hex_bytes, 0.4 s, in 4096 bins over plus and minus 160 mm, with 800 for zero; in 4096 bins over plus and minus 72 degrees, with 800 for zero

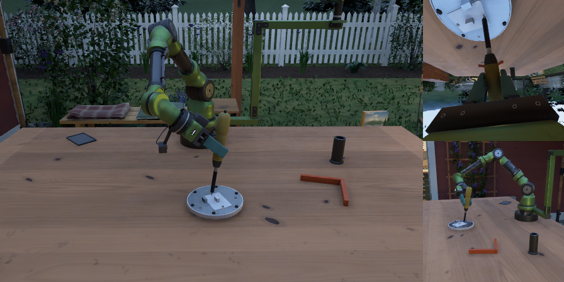R 23 386 878, 76 64 14, -27 11 96, 32. Camera 539, 0 38 92, 100 0 0

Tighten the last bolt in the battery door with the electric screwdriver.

83D7FF81A800800800FFF
